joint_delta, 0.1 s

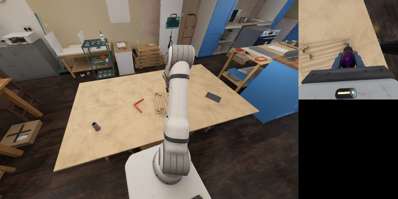R joints 23 42 98 -26 55 -76, 508 -279 172, -31 -26 -91, -91 36 21, 35. Torso joints 554. Base. Head -19 48. Camera -1 125 824, 64 -21 -74, -32 -95 0

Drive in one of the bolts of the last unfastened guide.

R492474520535482485465 B500500500 E501500
